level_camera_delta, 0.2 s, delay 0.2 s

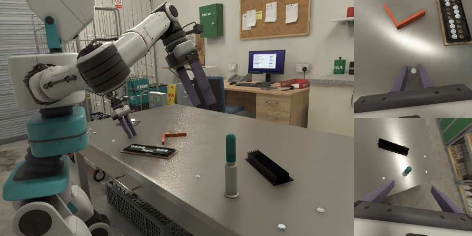R 65 151 778, 37 92 -11, 23 -21 -95, 128. L -279 456 1467, 39 91 -15, -36 0 -93, 36. Base. Camera 472, -1 25 97, 100 6 0

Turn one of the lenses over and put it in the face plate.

R500500501 L500500500500500500496 B500500500
